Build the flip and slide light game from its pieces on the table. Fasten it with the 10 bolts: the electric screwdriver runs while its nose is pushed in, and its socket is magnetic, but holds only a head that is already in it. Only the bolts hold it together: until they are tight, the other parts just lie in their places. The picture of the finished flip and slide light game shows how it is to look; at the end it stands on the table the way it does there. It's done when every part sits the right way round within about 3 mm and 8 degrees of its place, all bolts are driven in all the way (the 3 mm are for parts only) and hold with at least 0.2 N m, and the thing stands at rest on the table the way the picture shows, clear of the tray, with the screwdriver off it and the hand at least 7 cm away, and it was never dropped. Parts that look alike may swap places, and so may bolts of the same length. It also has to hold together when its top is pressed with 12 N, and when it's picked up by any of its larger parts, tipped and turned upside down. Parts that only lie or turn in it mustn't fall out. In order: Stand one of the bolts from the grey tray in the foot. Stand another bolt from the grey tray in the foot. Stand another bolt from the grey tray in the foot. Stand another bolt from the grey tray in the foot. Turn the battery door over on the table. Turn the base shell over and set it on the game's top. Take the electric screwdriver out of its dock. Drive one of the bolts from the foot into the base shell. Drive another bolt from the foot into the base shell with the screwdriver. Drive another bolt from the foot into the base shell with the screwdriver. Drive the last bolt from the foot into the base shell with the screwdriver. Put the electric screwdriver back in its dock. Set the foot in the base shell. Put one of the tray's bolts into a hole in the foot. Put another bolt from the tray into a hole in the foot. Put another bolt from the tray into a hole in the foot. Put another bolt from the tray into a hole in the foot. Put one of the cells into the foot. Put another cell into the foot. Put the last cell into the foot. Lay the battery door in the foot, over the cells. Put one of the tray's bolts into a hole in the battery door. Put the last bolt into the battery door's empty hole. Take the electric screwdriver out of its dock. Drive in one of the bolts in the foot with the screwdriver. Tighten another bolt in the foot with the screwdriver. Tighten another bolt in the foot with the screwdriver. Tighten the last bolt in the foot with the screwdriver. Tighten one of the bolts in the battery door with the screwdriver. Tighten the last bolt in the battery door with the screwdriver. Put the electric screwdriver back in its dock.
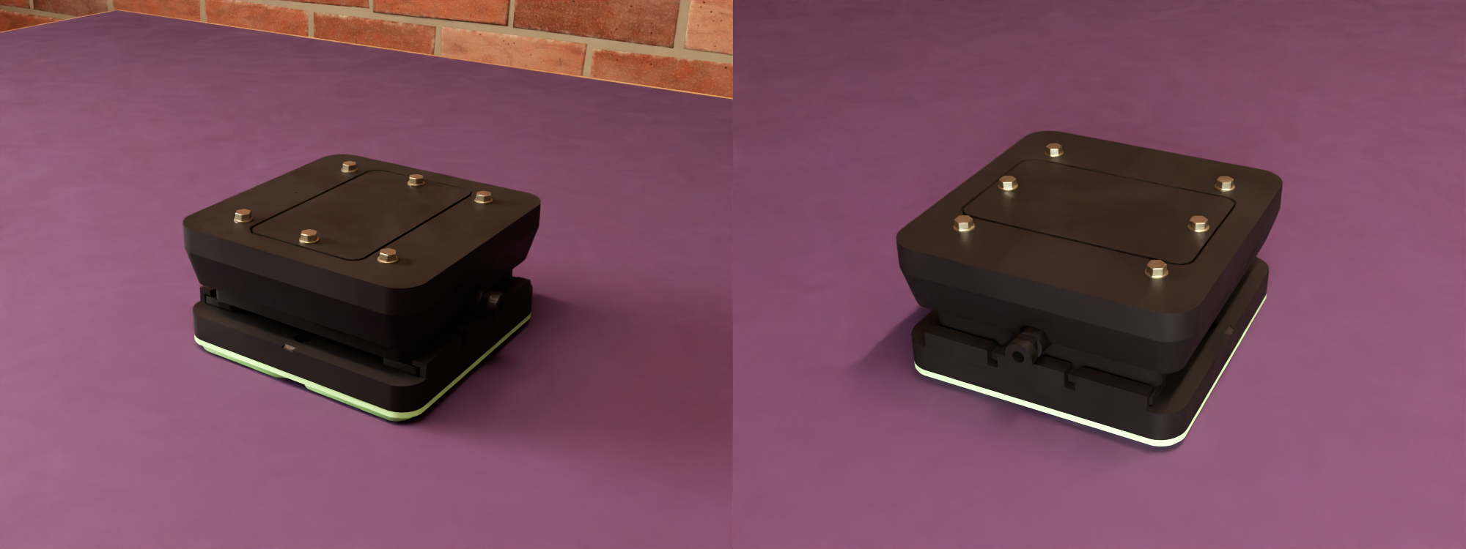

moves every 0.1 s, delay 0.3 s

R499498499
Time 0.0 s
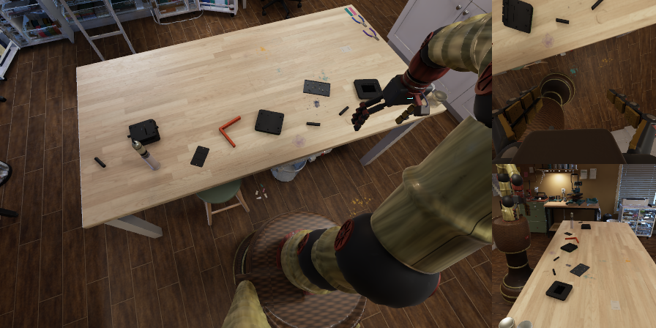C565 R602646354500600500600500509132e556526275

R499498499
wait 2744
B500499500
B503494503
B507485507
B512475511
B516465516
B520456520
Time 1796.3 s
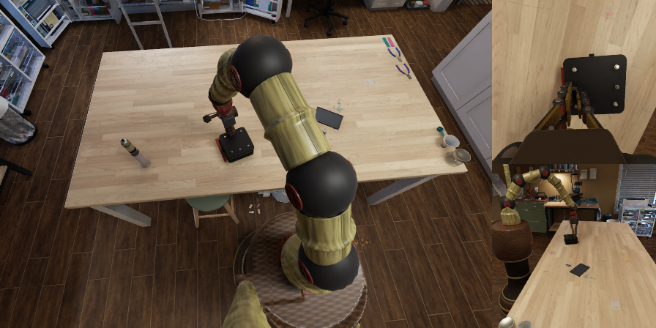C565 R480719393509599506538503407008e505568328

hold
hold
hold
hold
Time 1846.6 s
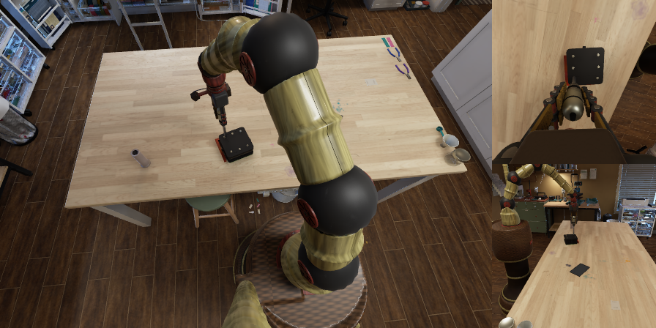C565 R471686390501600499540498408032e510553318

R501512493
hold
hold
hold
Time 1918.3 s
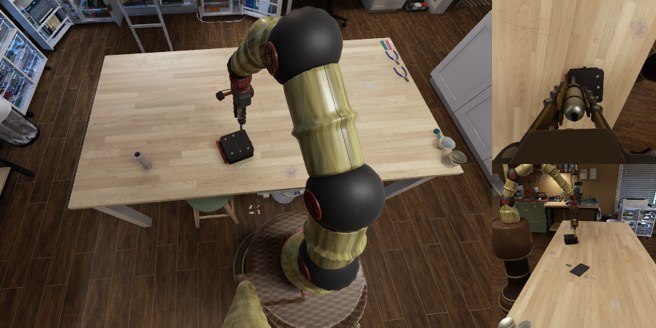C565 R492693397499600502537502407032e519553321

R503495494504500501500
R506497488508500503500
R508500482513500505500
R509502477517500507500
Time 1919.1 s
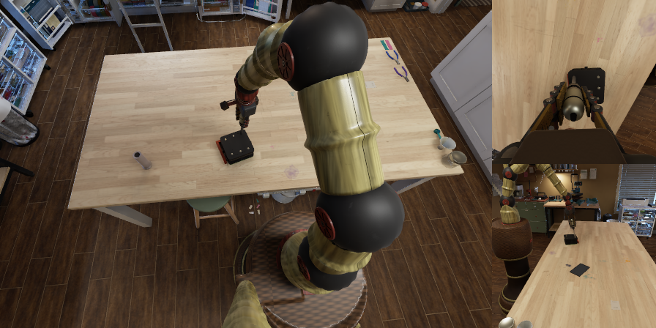C565 R494693390492598520536522409032e524546309

R504504490506500503500
R505503488506500503500e513523467
R505501488506499503500
R505501490505499503500
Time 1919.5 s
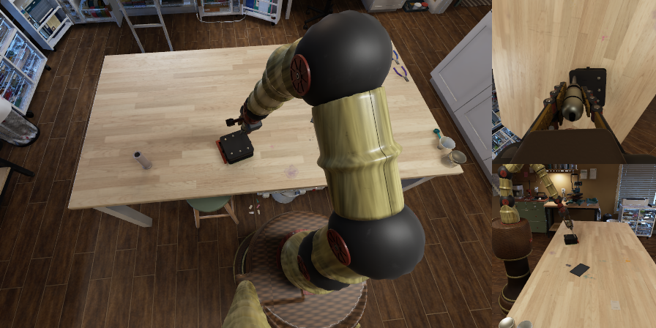C565 R496695384485591539533542415032e527546298

R504496491
R503493495
R502493498
hold
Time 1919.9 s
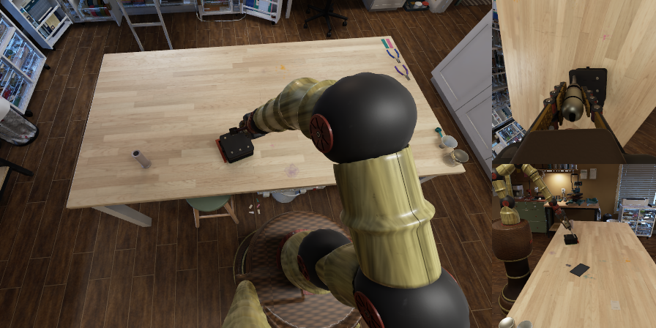C565 R497693380482587546532550419032e532552286

hold
hold
hold
hold
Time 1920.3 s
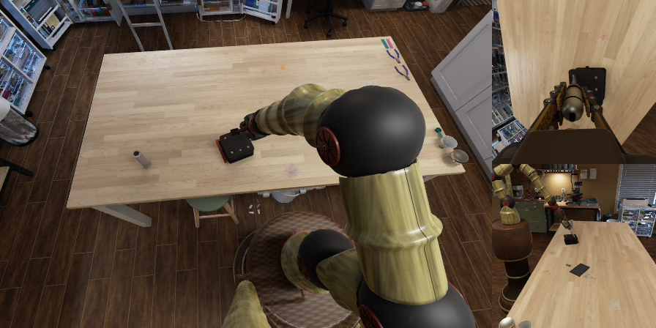C565 R498692379482587546532550419032e533551283

R501498499
hold
hold
hold
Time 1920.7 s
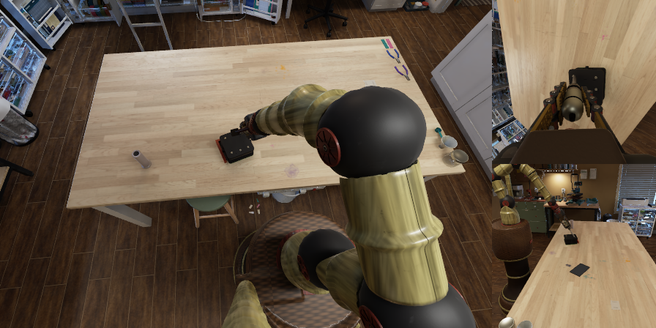C565 R498692379482587546532550420032e533551283

hold
hold
hold
hold
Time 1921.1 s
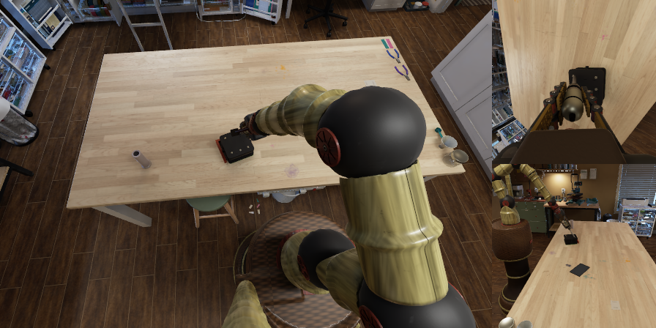C565 R498692379482587546532550420032e533551283

hold
hold
hold
hold
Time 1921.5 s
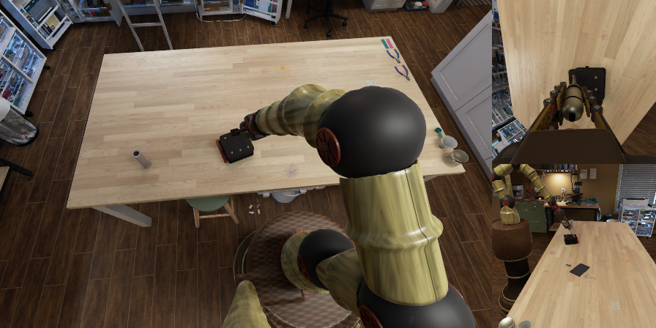C565 R498692379482587546532550420032e533551283

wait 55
R501496499
R500492499
R499488498499500500500
R498487497497500499500
R496490496495500498500
R494491497494500497500
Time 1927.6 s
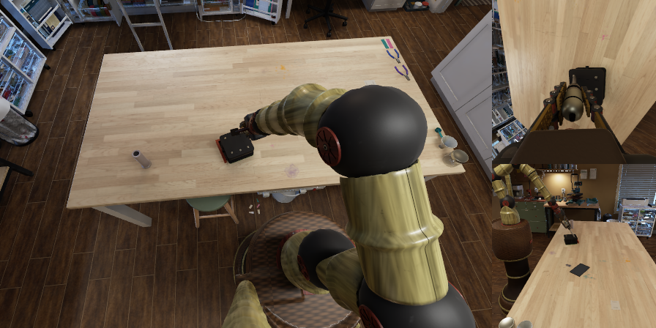C565 R498691379482587546532550420032e533549283

R494491497493500497500
R491491494490500497500
R487491490486500495500
R483490488483499493500
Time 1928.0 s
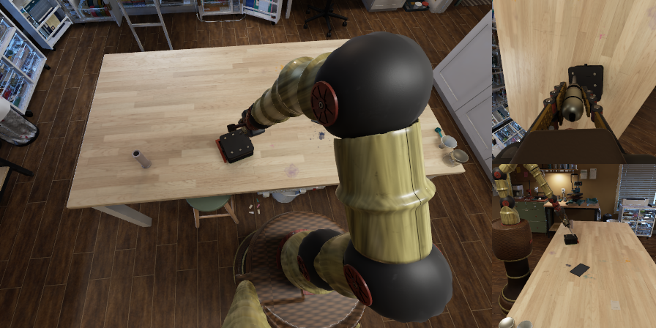C565 R496687378484590542533545417032e529539292

R480489488482499493500
R479492489482500493500
R482497491483500494500
R486500493487499495500
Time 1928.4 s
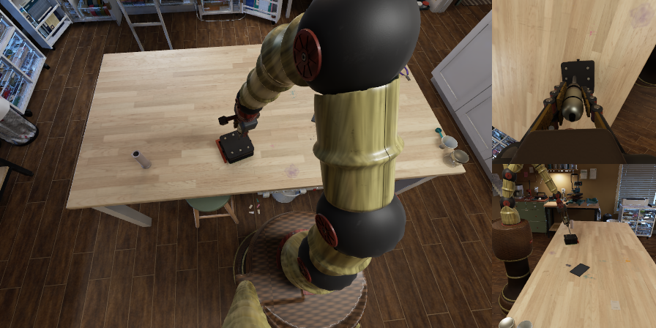C565 R491684374491597524536526410032e524533298

R492500495493500498500
R497500497497500500500
R500500497
R501501499
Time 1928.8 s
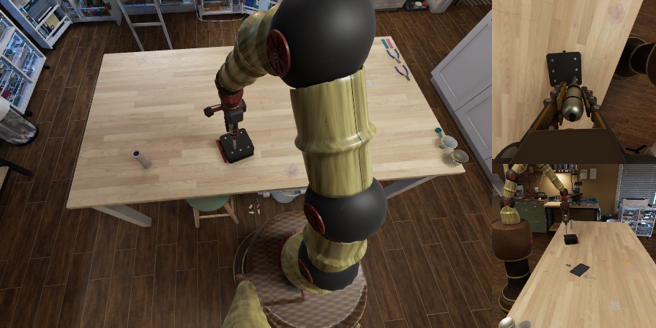C565 R484684371500600501538500407032e517538305

R501501500
R501501500
R501499499500500499500
hold
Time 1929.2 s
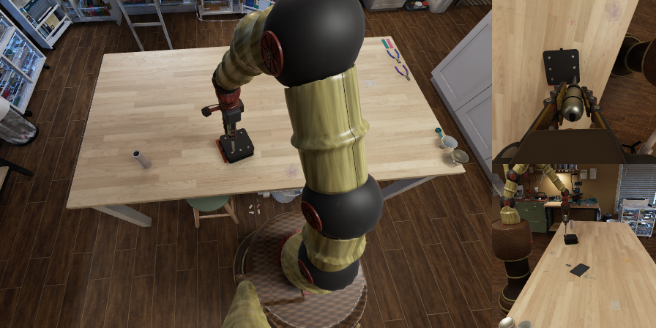C565 R483685370500600499538499407032e516538306

R501497499500500500500
hold
hold
hold
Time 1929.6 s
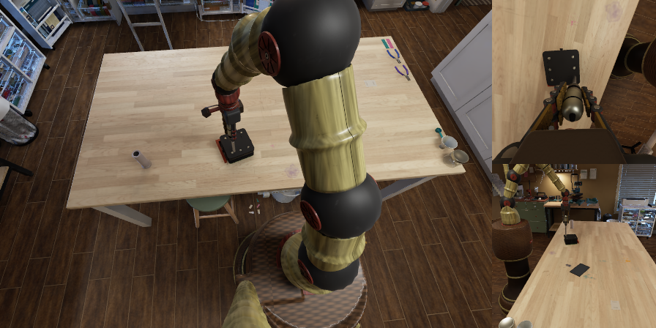C565 R483685370501600499538499407032e516539306

hold
hold
hold
hold
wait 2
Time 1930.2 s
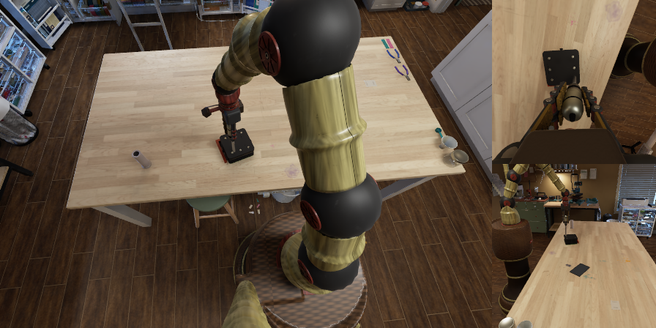C565 R483685370501600499538499407032e516539307

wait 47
R500498499
R498500498
R497500498
R497500498
R498499499
R498499498
R499500498
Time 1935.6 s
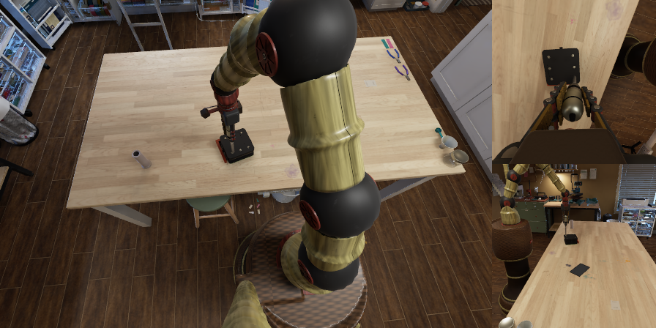C565 R482686370501600499538498407032e515539307

R500500499
R501500499
R501499499
R502500498
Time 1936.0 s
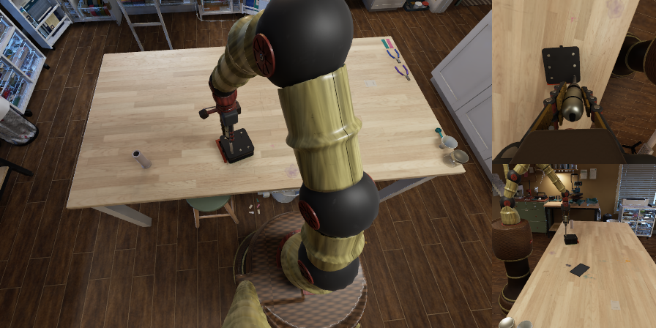C565 R481687370501600499537499407032e515540307

R501499499
R501497499
R501498499
hold
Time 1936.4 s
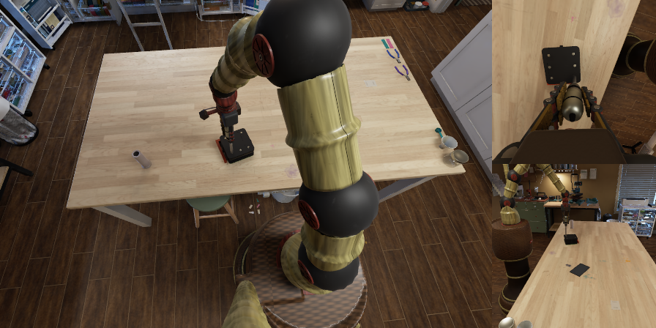C565 R481688370500600499538499407032e515540308

hold
hold
hold
hold
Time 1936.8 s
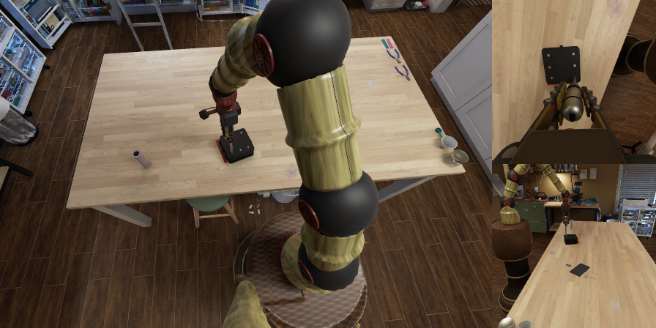C565 R481688370501600499538499407032e514540308

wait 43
R502497499
hold
R502496500
hold
R502497500
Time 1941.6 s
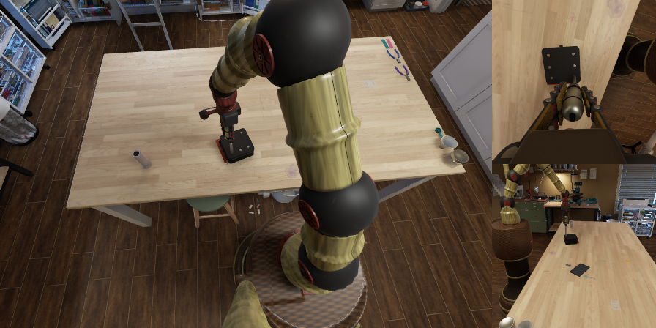C565 R481688370500600499538499407032e515540308

R502499499
hold
R501499499
R501498499
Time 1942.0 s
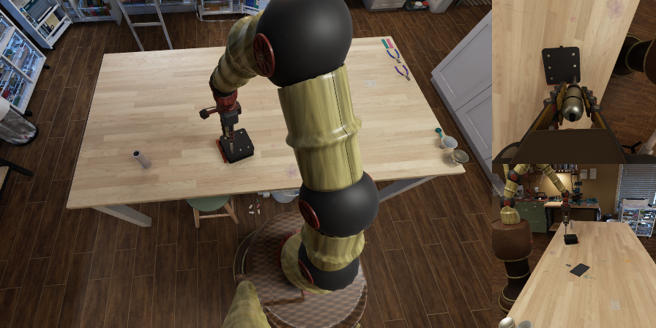C565 R481688370501600499538499407032e515540308

hold
hold
hold
hold
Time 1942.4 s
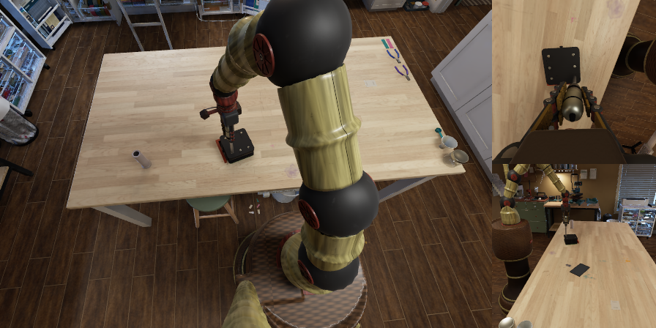C565 R481688370501600499538499407032e515540308

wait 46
R502497500
hold
R501496500
hold
R500497499
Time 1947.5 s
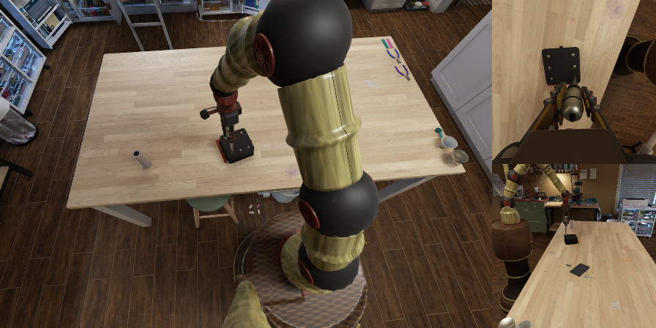C565 R481688370501600499538499407032e515540308

R500499498
R501500499
R501500499
R501498499
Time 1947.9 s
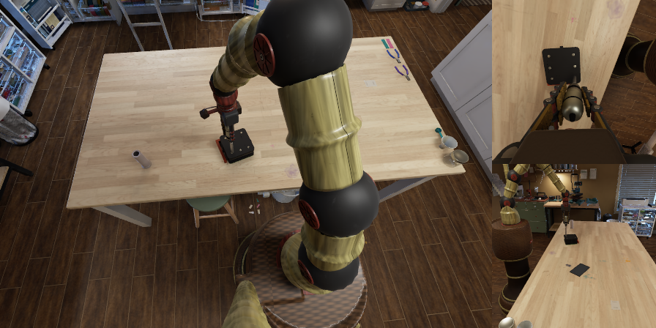C565 R481688370501600499538499407032e515540308

hold
R502498499
hold
hold
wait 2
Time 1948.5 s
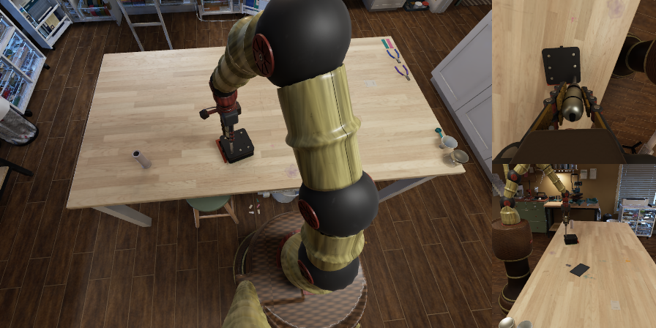C565 R481688370501600499538499407032e515540308

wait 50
R501497499
hold
R501497498
hold
hold
R501498499
hold
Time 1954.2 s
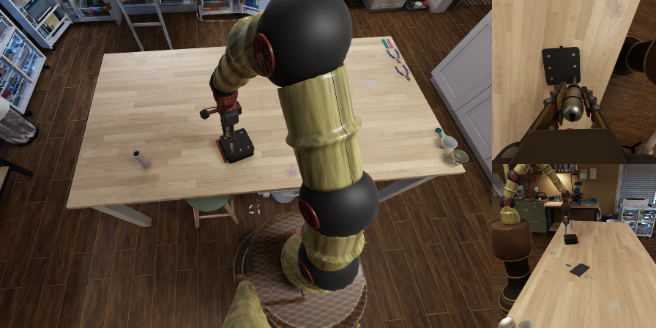C565 R481688370501600499538498407032e515540307

R501499500
R501498499
hold
hold
hold
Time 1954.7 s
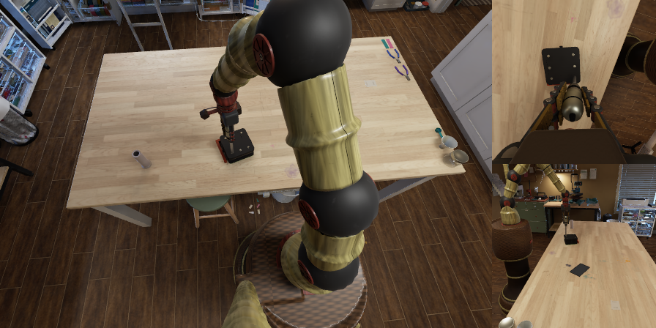C565 R481688370501600499538498407032e515540308

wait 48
R500500499
R499502499
R499504498
R500507498
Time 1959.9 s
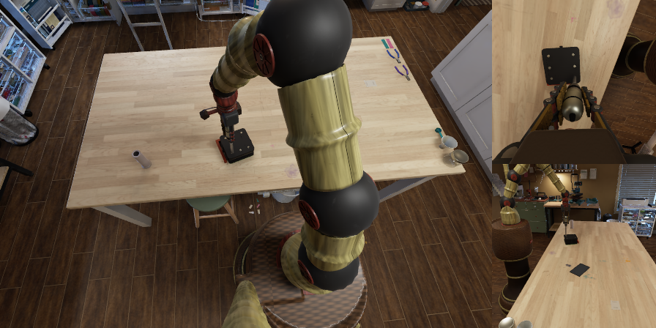C565 R481688370501600499538499407032e514540308

R501508497
R502508498
R503509497
R502509497
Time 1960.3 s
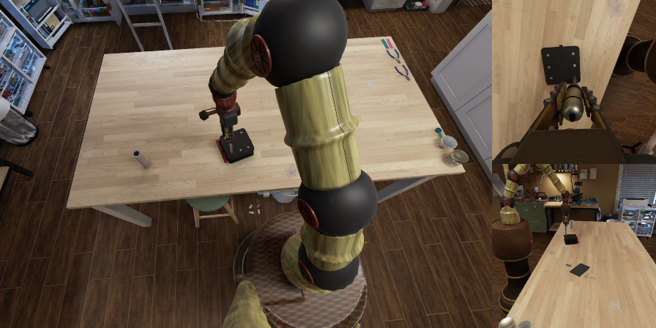C565 R480689371500600499538499407032e514541309

R503508498
hold
hold
R502507497
